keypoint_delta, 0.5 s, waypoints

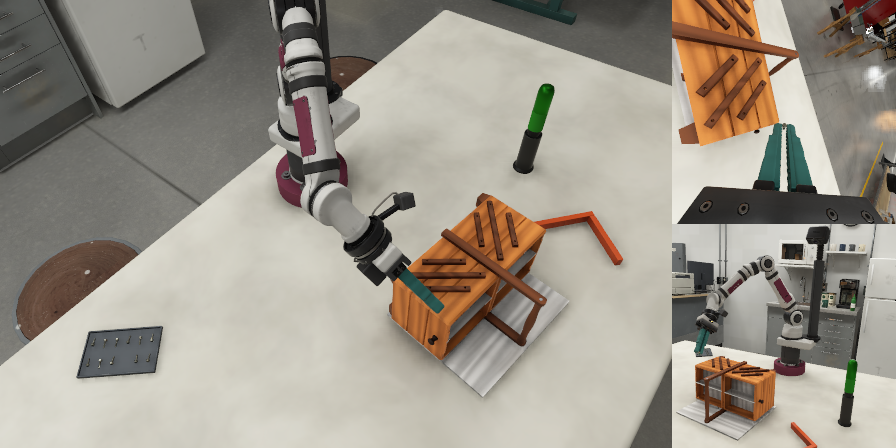R 110 722 418, 64 71 -28, 30 -57 -76, 6. Camera 921, -5 78 63, 100 6 0

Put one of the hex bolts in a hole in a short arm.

R613498577529481557517503555
